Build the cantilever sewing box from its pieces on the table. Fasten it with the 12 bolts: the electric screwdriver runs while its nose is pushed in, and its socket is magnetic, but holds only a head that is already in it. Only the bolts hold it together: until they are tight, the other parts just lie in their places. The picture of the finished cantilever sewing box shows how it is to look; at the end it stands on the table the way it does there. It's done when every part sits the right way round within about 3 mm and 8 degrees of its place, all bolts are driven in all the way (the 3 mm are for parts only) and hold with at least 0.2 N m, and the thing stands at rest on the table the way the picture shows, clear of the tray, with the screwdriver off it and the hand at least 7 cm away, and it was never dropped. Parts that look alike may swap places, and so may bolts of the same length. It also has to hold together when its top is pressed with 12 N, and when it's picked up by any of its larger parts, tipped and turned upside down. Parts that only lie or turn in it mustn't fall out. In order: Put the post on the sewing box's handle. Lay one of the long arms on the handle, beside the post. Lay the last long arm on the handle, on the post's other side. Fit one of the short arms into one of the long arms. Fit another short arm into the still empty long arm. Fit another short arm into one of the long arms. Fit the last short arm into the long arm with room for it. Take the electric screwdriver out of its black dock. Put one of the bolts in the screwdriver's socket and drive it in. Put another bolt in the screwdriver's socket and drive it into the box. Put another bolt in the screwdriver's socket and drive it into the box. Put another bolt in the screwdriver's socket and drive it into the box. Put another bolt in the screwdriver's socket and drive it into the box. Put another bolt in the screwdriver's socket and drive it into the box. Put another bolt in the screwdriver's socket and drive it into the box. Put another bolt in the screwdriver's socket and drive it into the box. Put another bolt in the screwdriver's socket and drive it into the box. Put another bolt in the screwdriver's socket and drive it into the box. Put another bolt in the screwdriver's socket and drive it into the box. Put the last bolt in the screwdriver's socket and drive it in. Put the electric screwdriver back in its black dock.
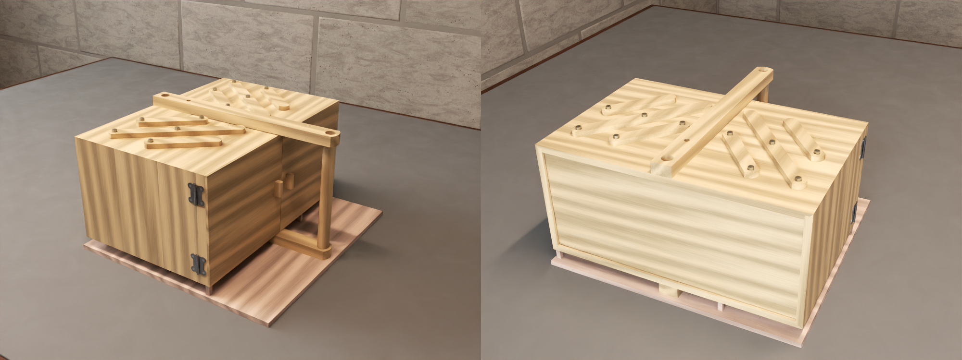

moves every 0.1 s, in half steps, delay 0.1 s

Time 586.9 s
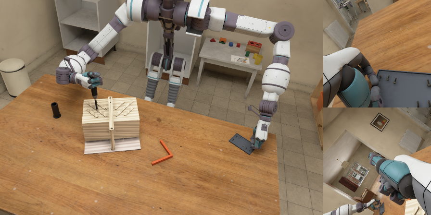C541 R446694526595496531531496405000t584617598i532547578m507544569e392729643 L664780498489599497510504599000t524454633i527429636m508446593e692646602

L513488500
hold
hold
hold
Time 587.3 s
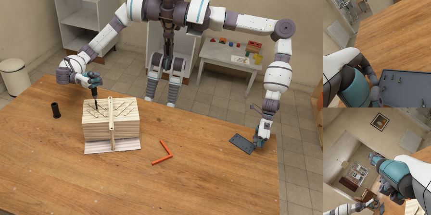C541 R446694526595496531531496405000t584617598i532547578m507544569e392729643 L667778499489599497510504599000t524454633i527429636m508446593e692642601

hold
L500500500
hold
hold
hold
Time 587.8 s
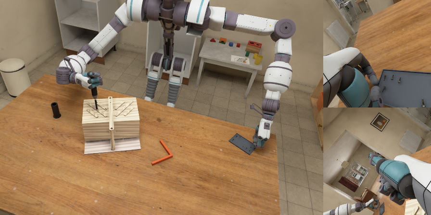C541 R446694526595496531531496405000t584617598i532547578m507544569e392729643 L667778499489599497510504599000t524454633i527429636m508446593e692642601

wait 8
L500500500
L500500500500496500500
L500502500499494498500
L498502499499494498500
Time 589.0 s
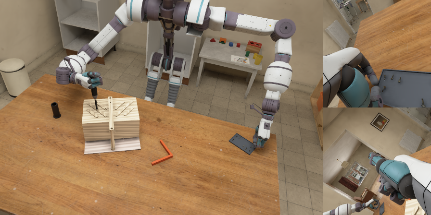C541 R446694526595496531531496405000t584617598i532547578m507544569e392729643 L667778499489599498510504599000t524454633i527429636m508446593e692642602

L498504499498492499500
L498506499498490501500
L498506499498488501500
L498504499498488501500
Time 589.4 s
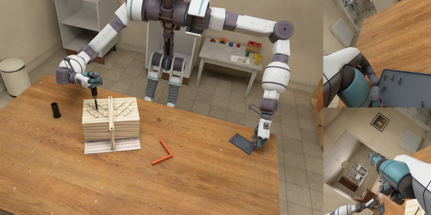C541 R446694526595496531531496405000t584617598i532547578m507544569e392729643 L666778499489599496504505600000t524454633i527429636m508446593e693647606

L498504501498484499500e502528527
L496508501496478499500
L494512502496476499500e500538527
R499500498e509498503 L493506496494474500500e500524513
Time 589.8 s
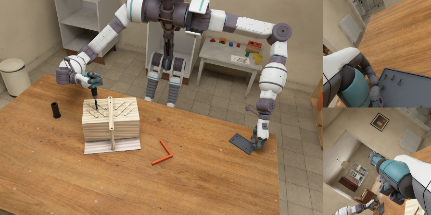C541 R446695526595497531531496405000t584617598i532547578m507544569e391730643 L666780499490599494492506600000t524454633i527429636m508446593e694653612

L493514498496472499500e498504486
L494512495496474499500e497490470
L497522503498480499500e495486462
L496514499498488499500
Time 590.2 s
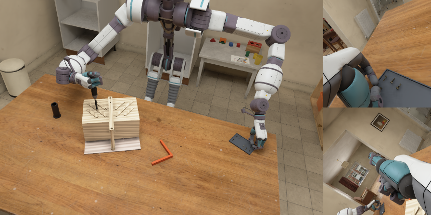C541 R446694526595496531531496405000t584617598i532546578m507544569e392730643 L665782498492599488474509596000t524454633i527429636m508446593e693655610

R499502498 L497510497
L500512500
L500508500
hold
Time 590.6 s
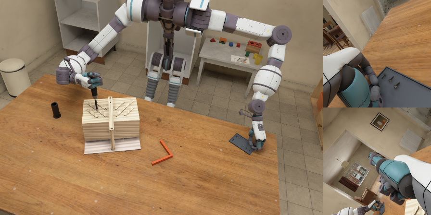C541 R446694526595496531531496405000t584617598i532546578m507544569e392729643 L665785498493599487469510594000t524453633i527429636m508446593e692654605

Lt500501501
hold
hold
hold
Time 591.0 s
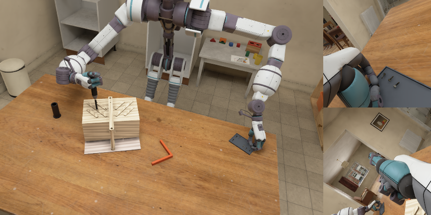C541 R446694526595496531531496405000t584617598i532546578m507544569e392729643 L664785498493599487469510594000t524453632i527429636m508446593e692653605

Lt500500501i500503500
Lt500497501i500505500
hold
Lt500500501i500501500
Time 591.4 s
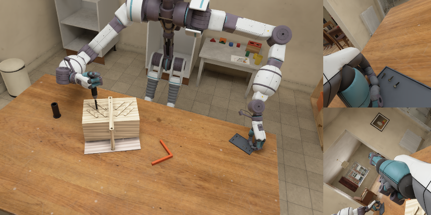C541 R446694526595496531531496405000t584617598i532546578m507544569e392729643 L664785498493599487469510594000t524452633i527432636m508446593e692653605

Lt501500500i500503499m500500499
Lt501498499i501505498m501501496
hold
L500500500i501504498m500500496e500494494
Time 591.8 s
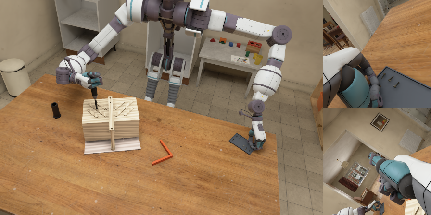C541 R446694526595496531531496405000t584617598i532546578m507544569e392729643 L665785498493599487469510594000t524451632i528434635m509446591e692653605

L502496499m500500496
L502490499m500500496
L499484498t500497499m500500496e502492508
L498478501m500500496
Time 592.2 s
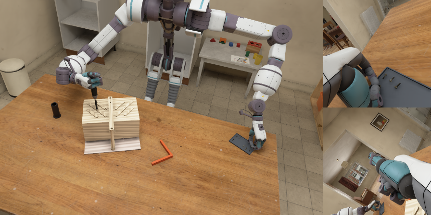C541 R446694526595496531531496405000t584617598i532546578m507544569e392729643 L665784498493599487469510594000t524451633i528435635m509446586e692652605

L498478499m500499497
L500490500
hold
R499504498 Le499494496
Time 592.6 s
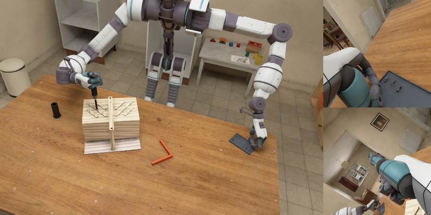C541 R446694526595496531531496405000t584617598i532546578m507544569e392729643 L665780498493599487469510594000t524451633i528435635m509445582e693651607

Re501512502
Le499496498
Re501514502
Le499492496
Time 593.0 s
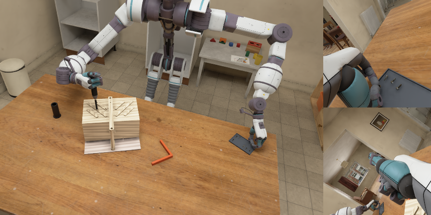C541 R447694526595497531531496405000t584617598i532546578m507544569e392729643 L665780498493599487469510595000t524451633i528435635m509445582e693651607

R499506496 L501506502
R499500498
R499506498
hold
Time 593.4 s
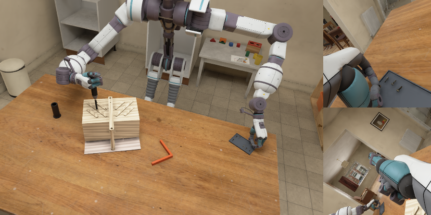C541 R447694526595496531531496405000t584617598i532546578m507544569e392729643 L665780498493599487469510594000t524451633i528435635m509445582e693650607

hold
Lt501497499
hold
hold
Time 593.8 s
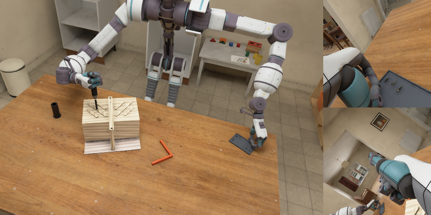C541 R446694526595496531531496405000t584617598i532546578m507544569e392729643 L665780498493599487469510594000t524451633i528435635m509445582e693650607

hold
hold
hold
hold
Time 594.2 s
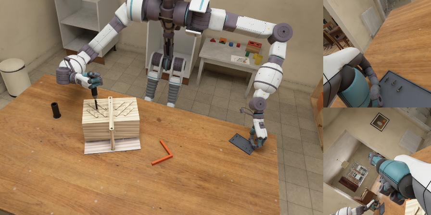C541 R446694526595496531531496405000t584617598i532546578m507544569e392729643 L665780498493599487469510594000t524451633i528435635m509445582e693650607

hold
hold
hold
hold
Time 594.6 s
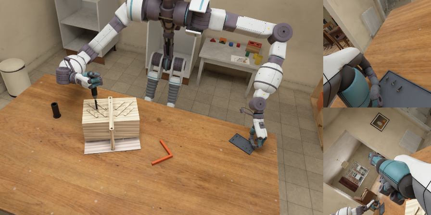C541 R446694526595496531531496405000t584617598i532546578m507544569e392729643 L665780498493599487469510594000t524451633i528435635m509445582e693650607

hold
hold
hold
Li500502499
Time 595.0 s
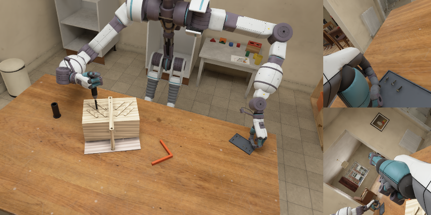C541 R446694526595496531531496405000t584617598i532546578m507544569e392729643 L665780498493599487469510594000t524451633i528435635m509445582e693650607

hold
hold
hold
Lt501497498
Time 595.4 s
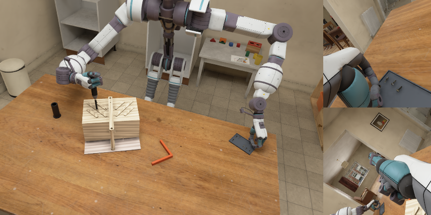C541 R446694526595496531531496405000t584617598i532546578m507544569e392729643 L665780498493599487469510594000t524451633i528435635m509445582e693650607

hold
hold
hold
hold
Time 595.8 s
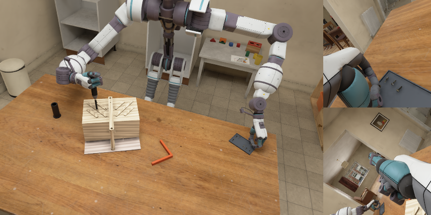C541 R446694526595496531531496405000t584617598i532546578m507544569e392729643 L665780498493599487469510594000t524451633i528435635m509445582e693650607

hold
hold
hold
hold
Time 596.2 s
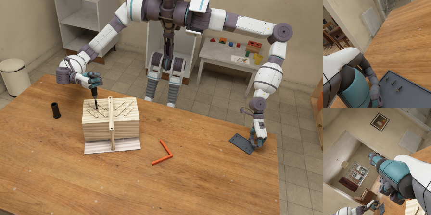C541 R446694526595496531531496405000t584617598i532546578m507544569e392729643 L665780498493599487469510594000t524451633i528435635m509445582e693650607

hold
hold
hold
hold
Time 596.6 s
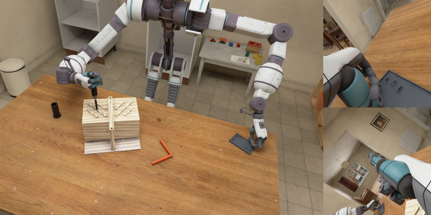C541 R446694526595496531531496405000t584617598i532546578m507544569e392729643 L665780498493599487469510594000t524451633i528435635m509445582e693650607

hold
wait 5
L497498497
L491496490500502500500
L478490477
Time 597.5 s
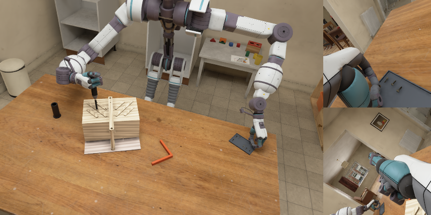C541 R447694526595496531531496405000t584617598i532546578m507544569e392729643 L664780498493599487469510595000t524451633i528435635m509445582e693650607

L465482461498504499500e492488459
Re501510502 L452474446498508499500
L440470435498510499500e486490441
Re501516502 L434474434499510498500
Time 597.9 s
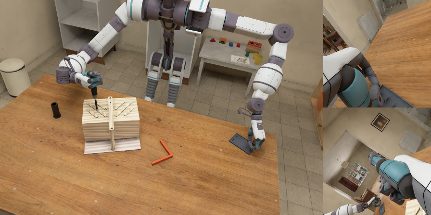C541 R446694526595496531531496405000t584617598i532546578m507544569e392728643 L657776489493599486473512596000t524451633i528435635m509445582e692649601

L423458421498510499500
L425476433502510499500
L420462430498510501500
L415474442499510502500e479504444
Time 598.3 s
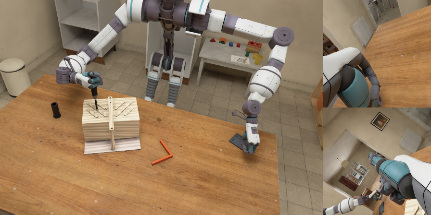C541 R447694526595497532532496405000t584617598i532546578m507543569e391729643 L642769474492599486480513597000t524451633i528435635m509445582e688650589

L409480450499512504500
L407482455501512504500
L403478457502510506500e472506444
L400482460502510506500
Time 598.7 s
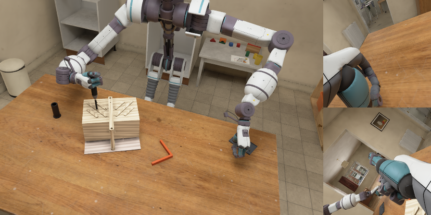C541 R446694526595496531531496405000t584617598i532546578m507544570e391730643 L623764464489598487488512598000t524451633i528435635m509445582e683650577

L402486465502510508500
L400482468500510508500
L399486472502510508500
L397490479503510510500
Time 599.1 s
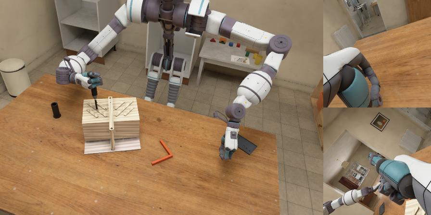C541 R446694526595496531531496405000t584617598i532546578m507544570e391730643 L602761458483598489494510599000t524451633i528435635m509445582e677652565

L395488484504512511500
L396490490505512511500
L397488492506510513500e461498453
L396486494506510513500
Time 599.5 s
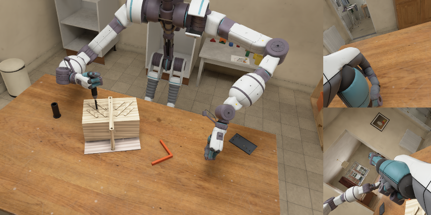C541 R446694526595496531531496405000t584617598i532546578m507544570e391730643 L580758455475597494501507600000t524451633i528435635m509445582e669653555

L394486497506510513500
R500504500 L394492503507510515500e459502454
R498494499 L394482501505510517500
R499488498 L396476503507510517500
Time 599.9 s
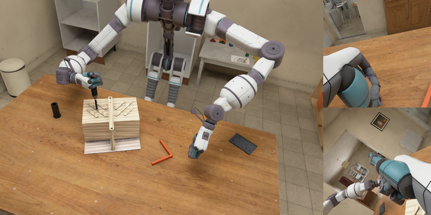C541 R447694526595496532532496405000t584617598i532546578m507543569e392730643 L558755455466594500508503600000t524451633i528435635m509445582e661653545

R506478498 L399476510510510518500
R520474496501498498500 L402474515508510520500e463492467
R539466492499496498500 L403472517509512522500
R561472488499494498500 L405470519509512522500
